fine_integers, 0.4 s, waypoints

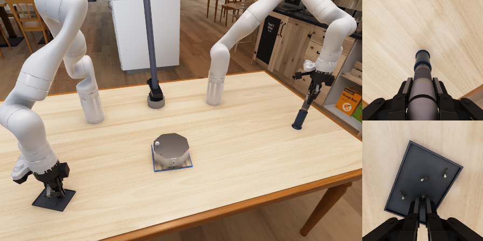R 498 -434 788, 0 0 -100, -100 4 0, 8. L 386 652 930, 0 0 -100, -77 64 0, 32. Camera 1028 -170 1438, -76 24 -61, 28 96 2
49759,-43388,78815,-21698,22695,-24,768,38581,65240,93038,13301,-28432,28,3241

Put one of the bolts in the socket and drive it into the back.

49752,-43364,78608,-21555,22823,-22,0,38592,65236,93073,13364,-28370,171,2244
